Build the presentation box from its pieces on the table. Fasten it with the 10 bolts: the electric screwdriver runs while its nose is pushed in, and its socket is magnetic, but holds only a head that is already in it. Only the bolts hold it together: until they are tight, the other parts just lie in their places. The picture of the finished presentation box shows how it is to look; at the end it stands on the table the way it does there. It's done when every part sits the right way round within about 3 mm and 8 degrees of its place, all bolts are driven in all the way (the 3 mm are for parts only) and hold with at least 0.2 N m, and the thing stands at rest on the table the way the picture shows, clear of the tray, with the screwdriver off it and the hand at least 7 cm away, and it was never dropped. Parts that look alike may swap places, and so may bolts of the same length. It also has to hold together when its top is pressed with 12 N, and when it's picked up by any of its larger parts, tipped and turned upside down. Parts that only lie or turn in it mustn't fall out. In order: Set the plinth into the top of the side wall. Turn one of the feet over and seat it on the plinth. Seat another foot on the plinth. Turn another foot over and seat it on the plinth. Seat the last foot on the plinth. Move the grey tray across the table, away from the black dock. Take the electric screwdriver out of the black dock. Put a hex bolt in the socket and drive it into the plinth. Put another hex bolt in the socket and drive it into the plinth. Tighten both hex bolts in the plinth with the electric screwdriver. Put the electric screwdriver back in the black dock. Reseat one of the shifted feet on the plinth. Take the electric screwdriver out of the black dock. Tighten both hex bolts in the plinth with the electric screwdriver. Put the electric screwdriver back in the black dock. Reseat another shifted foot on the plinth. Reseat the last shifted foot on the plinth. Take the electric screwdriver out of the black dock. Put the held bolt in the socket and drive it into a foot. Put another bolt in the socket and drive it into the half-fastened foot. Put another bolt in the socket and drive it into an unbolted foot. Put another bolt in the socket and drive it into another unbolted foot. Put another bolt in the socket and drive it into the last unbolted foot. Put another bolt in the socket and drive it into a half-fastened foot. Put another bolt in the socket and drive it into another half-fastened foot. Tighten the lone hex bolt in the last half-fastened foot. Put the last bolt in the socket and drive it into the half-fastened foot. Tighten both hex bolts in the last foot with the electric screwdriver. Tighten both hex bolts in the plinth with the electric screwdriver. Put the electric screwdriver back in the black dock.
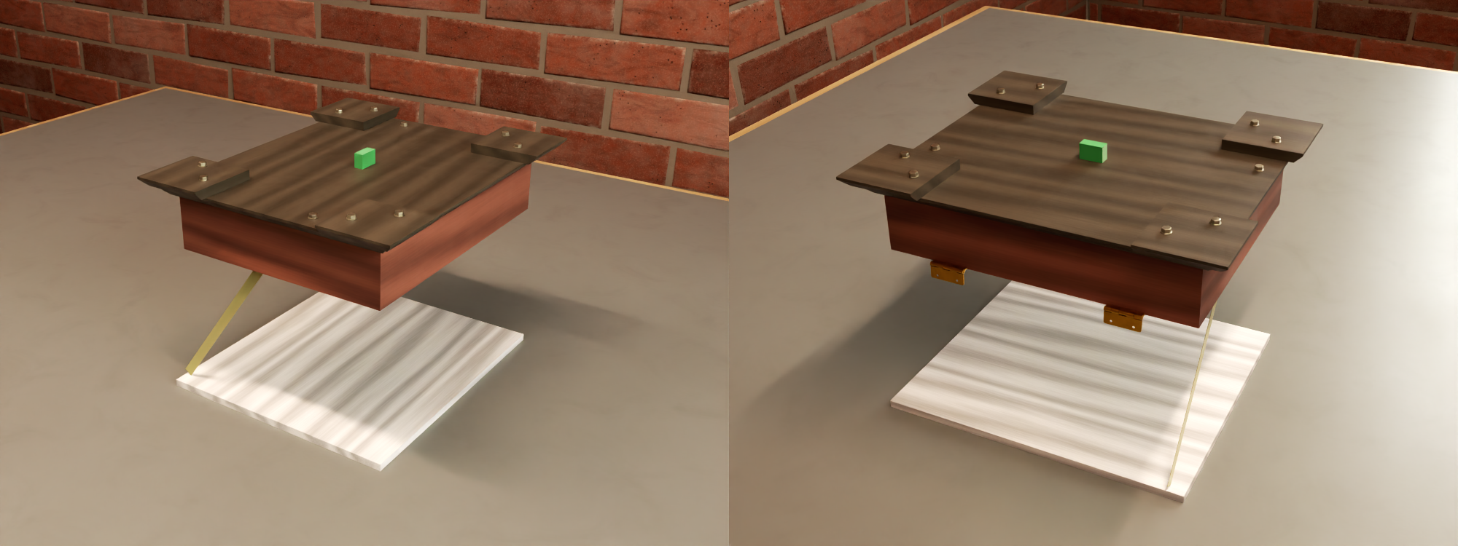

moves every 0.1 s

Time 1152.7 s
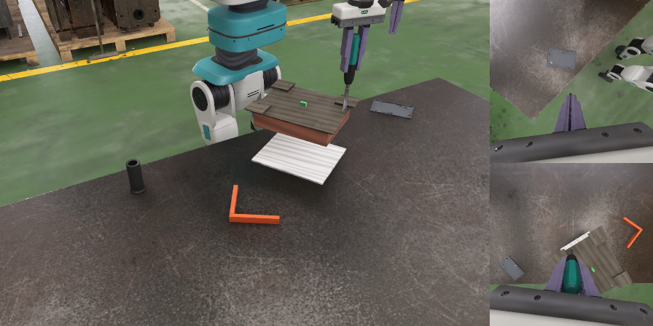C537 R571625522500600501409500458027e499563538 L635640637500600501401500515002e621593707

R500499500500452499500e500500500
R500499500500452499500
R500499500500452500500
R500499500500452500500
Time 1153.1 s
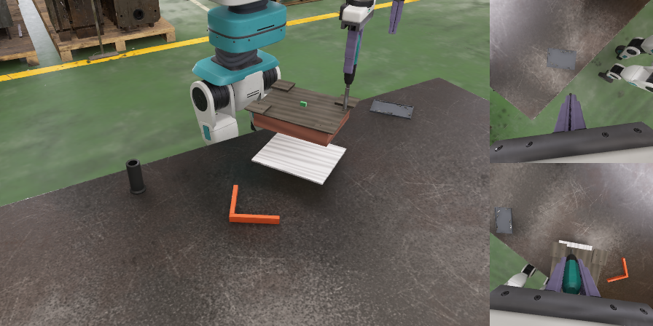C537 R571625521500600501461501408027e499564538 L635640637500600501401500515002e621593707

R500499500500452500500
R500499500500452500500
R500499501500452500500
R500499500500452500500
